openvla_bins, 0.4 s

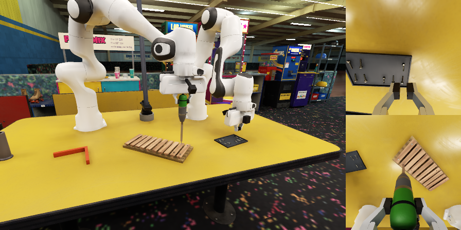R 43 -62 740, -2 95 32, -95 8 -29, 36. L 351 72 918, 0 95 30, 84 -16 52, 11. Camera 401, 1 -95 -30

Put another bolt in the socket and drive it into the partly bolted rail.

129 134 130 128 128 128 0 128 128 128 128 128 128 35
